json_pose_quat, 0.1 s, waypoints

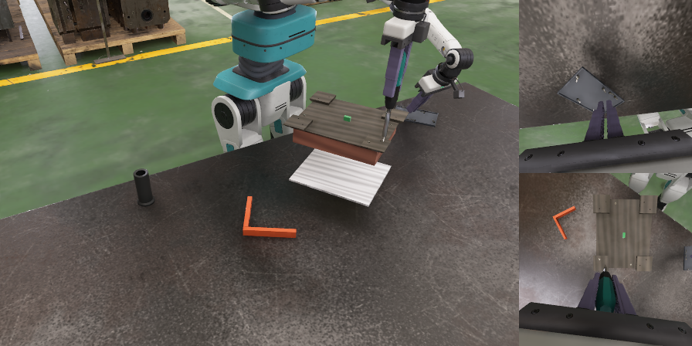R 603 -219 337, -3 0 -100, -11 99 0, 27. L 456 260 45, -48 13 -87, -27 -96 0, 7. Base. Camera 1045 -1125 802, -56 58 -59, 72 69 0
{"right": {"position": [0.603, -0.219, 0.337], "rotation": [0.014, 0.054, -0.998, -0.001], "gripper": 0.027}, "left": {"position": [0.456, 0.260, 0.045], "rotation": [0.034, -0.957, 0.133, 0.257], "gripper": 0.007}, "base": [0.000, 0.000, 0.000]}

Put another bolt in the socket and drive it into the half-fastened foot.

{"right": {"position": [0.603, -0.219, 0.338], "rotation": [0.015, 0.051, -0.999, -0.002], "gripper": 0.000}, "left": {"position": [0.456, 0.260, 0.046], "rotation": [0.033, -0.957, 0.134, 0.256], "gripper": 0.009}}
